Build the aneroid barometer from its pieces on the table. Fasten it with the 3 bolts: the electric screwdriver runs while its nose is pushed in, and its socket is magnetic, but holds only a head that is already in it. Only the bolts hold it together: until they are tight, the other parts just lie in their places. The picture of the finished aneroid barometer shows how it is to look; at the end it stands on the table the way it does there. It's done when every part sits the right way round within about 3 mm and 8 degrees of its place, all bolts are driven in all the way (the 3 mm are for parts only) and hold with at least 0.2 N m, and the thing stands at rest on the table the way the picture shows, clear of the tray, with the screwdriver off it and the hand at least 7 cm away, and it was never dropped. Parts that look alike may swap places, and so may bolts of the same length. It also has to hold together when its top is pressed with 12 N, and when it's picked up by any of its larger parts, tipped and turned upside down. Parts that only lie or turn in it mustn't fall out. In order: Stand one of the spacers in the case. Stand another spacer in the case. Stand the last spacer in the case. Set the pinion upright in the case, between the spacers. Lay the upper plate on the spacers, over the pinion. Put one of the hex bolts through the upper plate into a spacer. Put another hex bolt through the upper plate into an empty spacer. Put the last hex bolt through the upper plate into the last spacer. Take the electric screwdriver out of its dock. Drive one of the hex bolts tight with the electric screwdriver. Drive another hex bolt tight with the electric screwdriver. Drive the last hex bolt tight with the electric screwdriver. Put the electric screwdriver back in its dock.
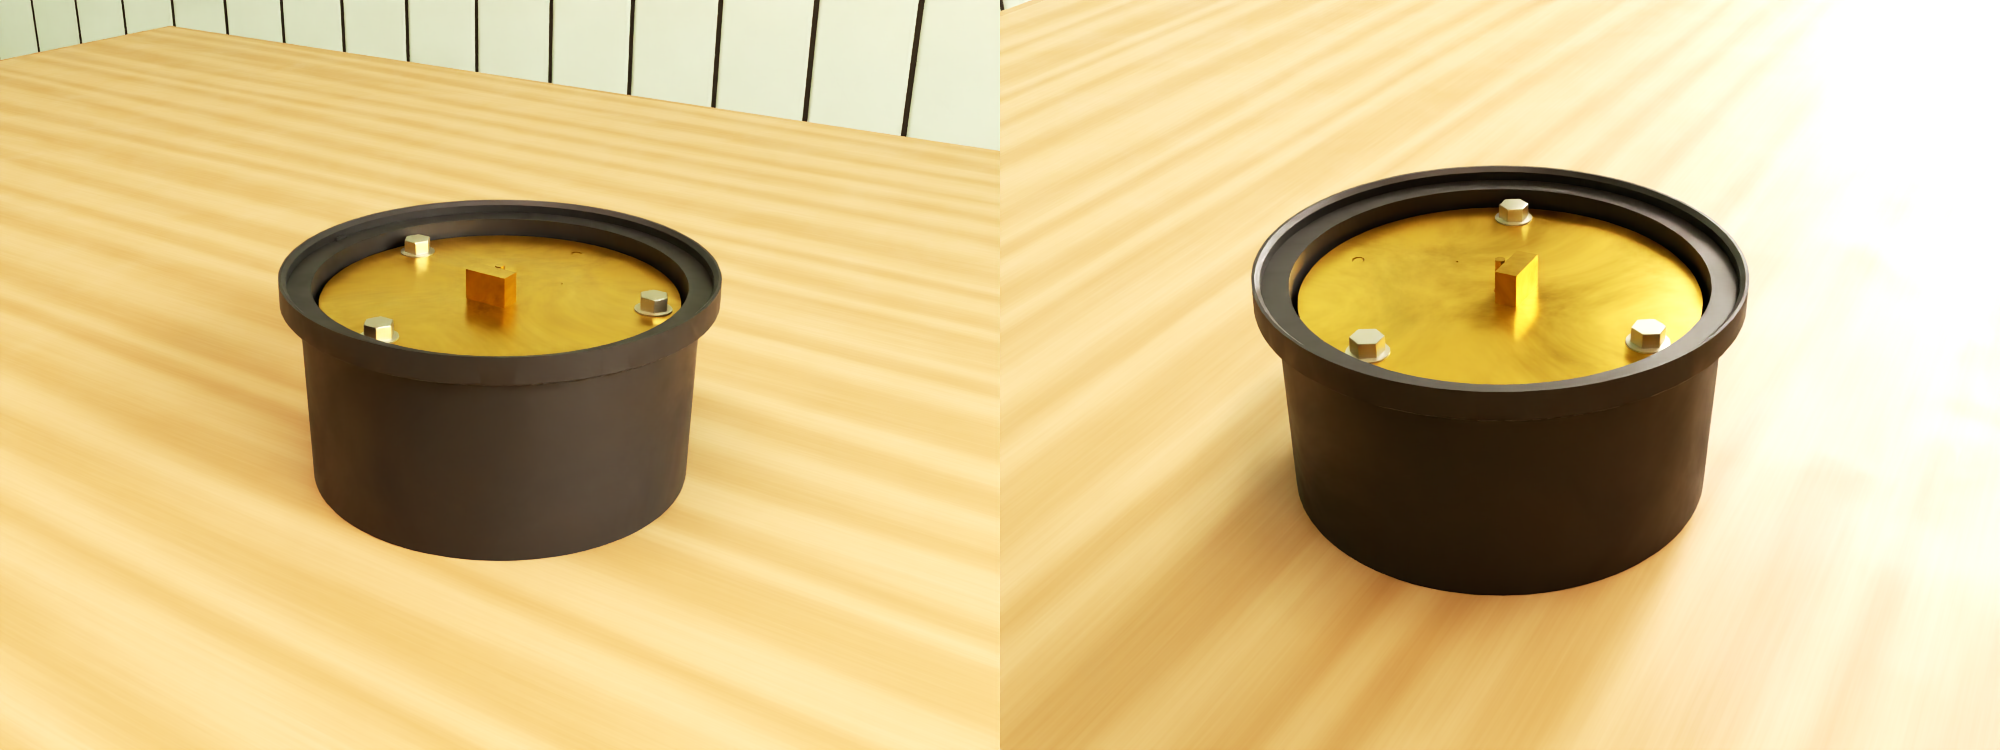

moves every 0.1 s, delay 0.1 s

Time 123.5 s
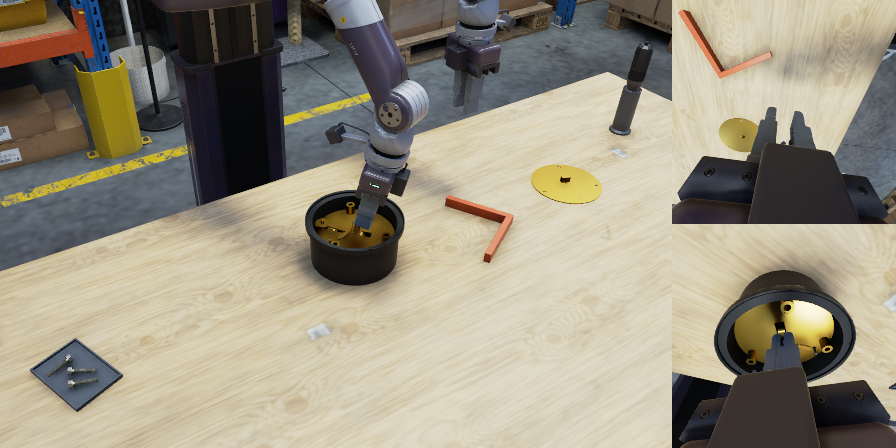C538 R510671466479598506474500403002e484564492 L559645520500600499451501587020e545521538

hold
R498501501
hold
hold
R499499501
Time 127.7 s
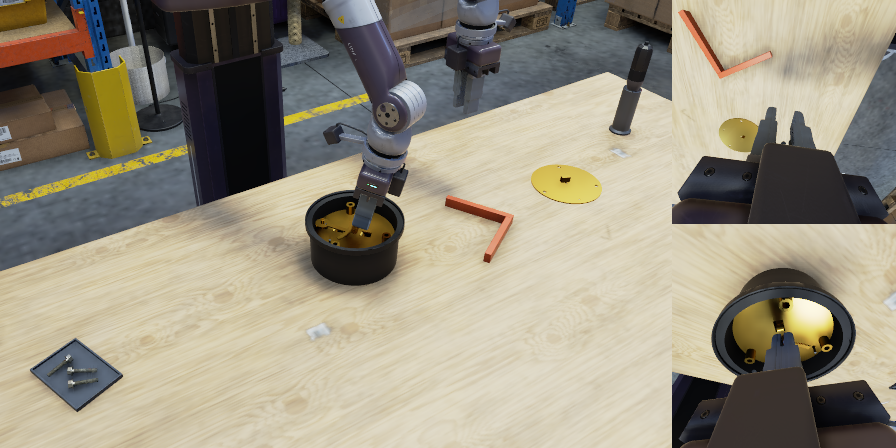C538 R510671466479598506474500403002e484564492 L559645521500600499451501587020e545521538

hold
R499500501
R500501501
hold
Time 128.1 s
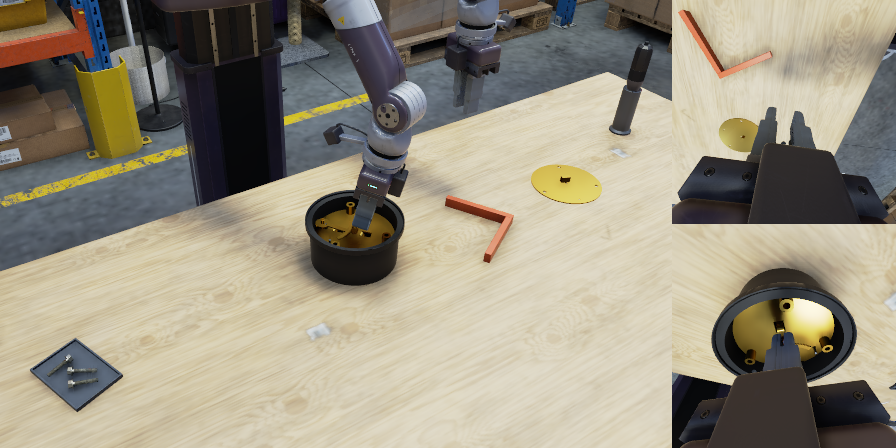C538 R510671466479598506474500403002e484564492 L559645520500600499451501587020e545521538

hold
R499500500
hold
R499501501
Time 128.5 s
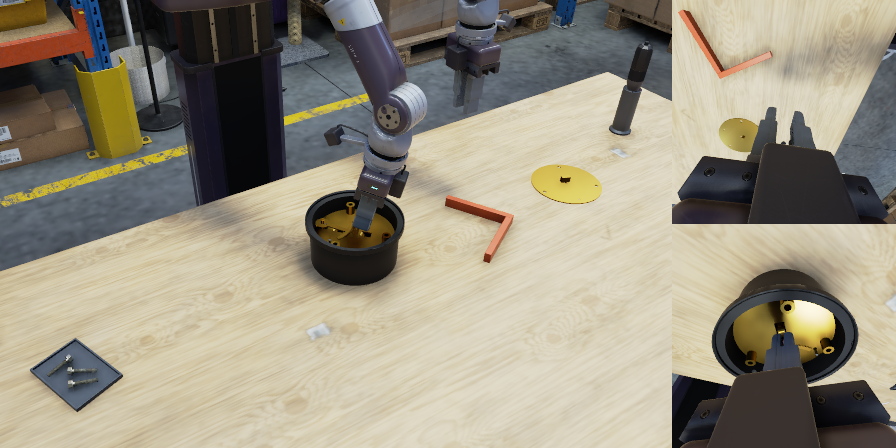C538 R510672466479598506474500403002e484565492 L559645521500600499451501587020e545521538

hold
R499499500
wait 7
R499499501500500500509
hold
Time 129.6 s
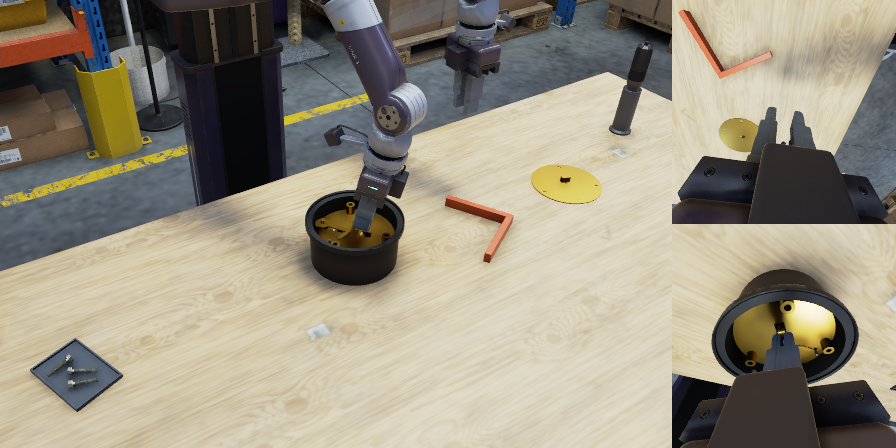C538 R510672466479598506474500403002e484565492 L559645521500600499451501587020e545521538

R499498501499500499500
R498498501499500497500
R498498501499500495509
R497498501499500494500
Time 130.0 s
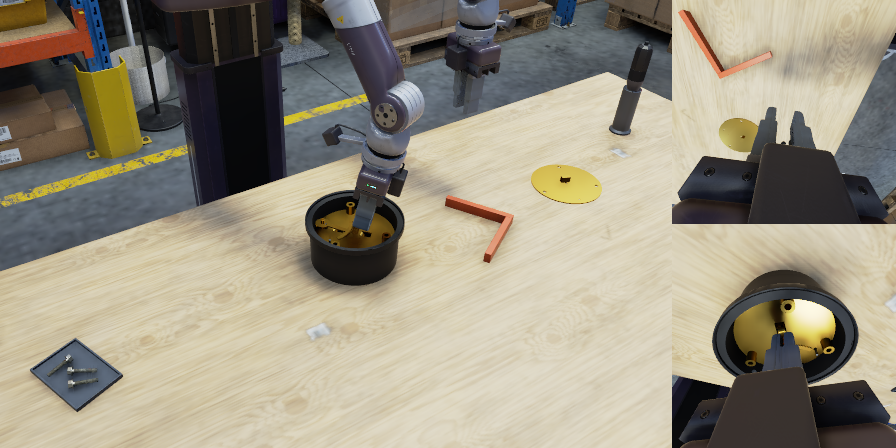C538 R510672466481598505474500403003e484563492 L559645520500600499451501587020e545521538

R498498501498500493500
R497499501498500493500
R498499501498500493500
R498499501498500493500
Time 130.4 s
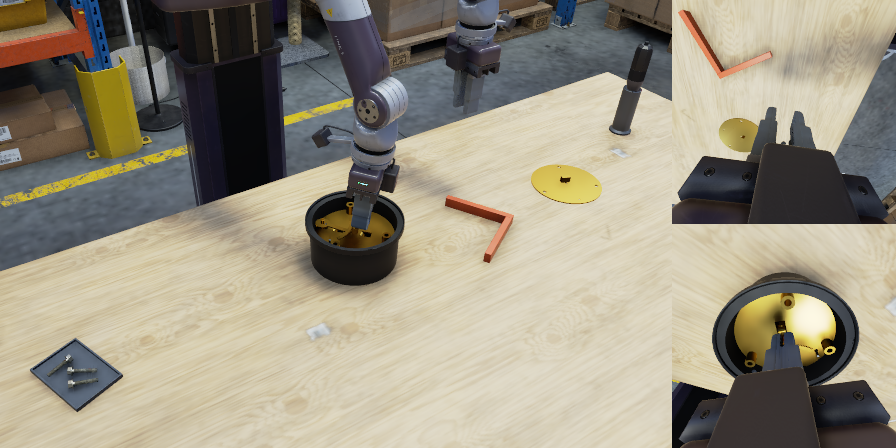C538 R509672467491600503474500403003e483558491 L559645520500600499451501587020e545521538

R498499501498500493500
R498499501499500494500
R497499501499500495500
R497499501499500496500
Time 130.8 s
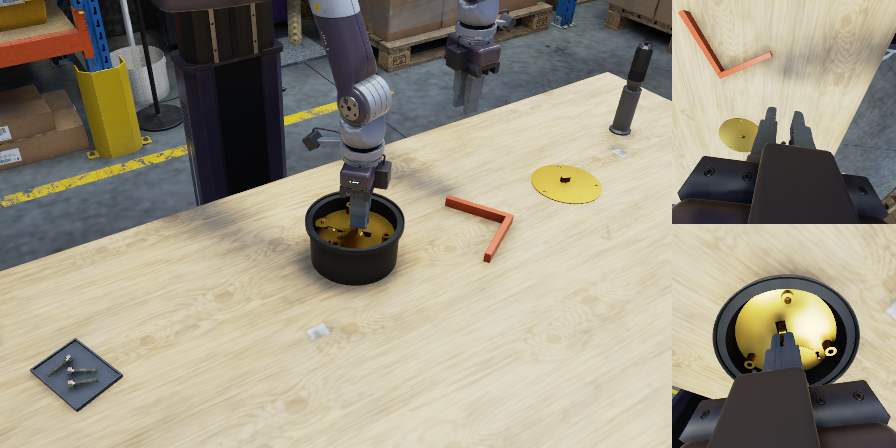C538 R509672467500600500474500403003e481555490 L559645520500600499451501587020e545521538

R498499501499500497500
hold
R499500500501500501500
R499500500501500503500
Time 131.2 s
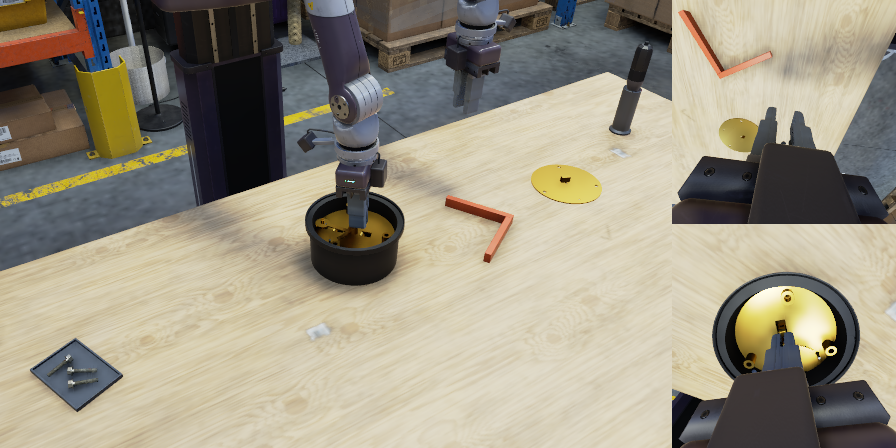C538 R509672467504600499474500403003e480553490 L559645520500600499451501587020e545521538

R499500500501500504500
R499501501501500503500
hold
hold
